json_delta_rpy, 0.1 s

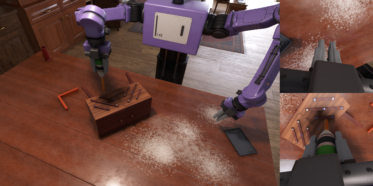R 555 -192 339, 0 0 -100, 26 -96 0, 37. L 400 354 104, -3 -41 -91, -26 -88 40, 10. Base. Camera 1066 182 785, -68 -25 -69, -38 93 3

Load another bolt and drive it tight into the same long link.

{"right": {"position": {"x": 5.6, "y": -7.8, "z": -2.6}, "grip": 0.29}, "left": {"position": {"x": -1.3, "y": 18.2, "z": -8.1}, "rotation": {"roll": 3.1, "pitch": -1.5, "yaw": -5.4}}}
